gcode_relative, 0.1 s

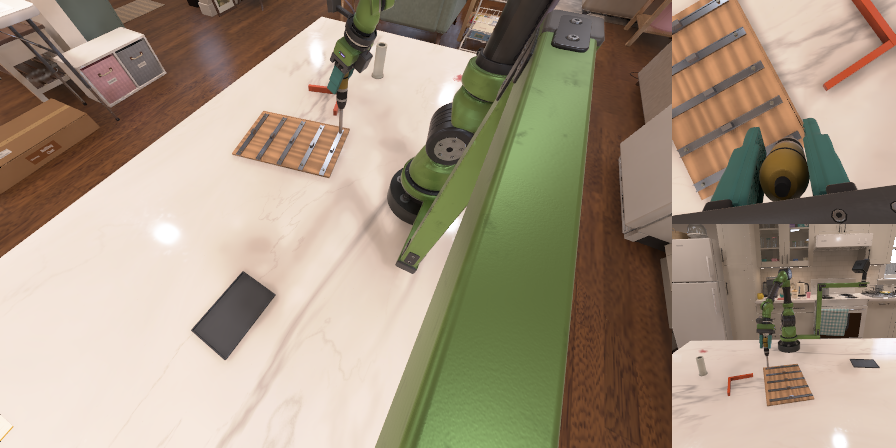R 319 -129 161, 41 -4 -91, -12 -99 -1, 35. Camera 12 442 530, 24 -44 -87, -88 -48 0

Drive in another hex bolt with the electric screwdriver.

G91 G1 X0.1 Y0.5 Z0.4 A0.0 B0.0 C0.0 S24.7
